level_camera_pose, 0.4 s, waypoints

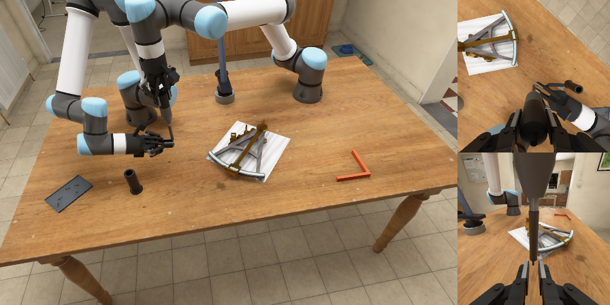R -258 740 768, 89 31 32, 34 -1 -94, 14. L -235 533 776, 0 100 0, -64 1 -77, 37. Camera 1625, -2 72 69, 100 3 0
R436685442589531532534499406014 L441633444500600500436501423037

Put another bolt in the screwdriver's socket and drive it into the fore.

R411684433578553533541495409014 L446632446500600500436501423027
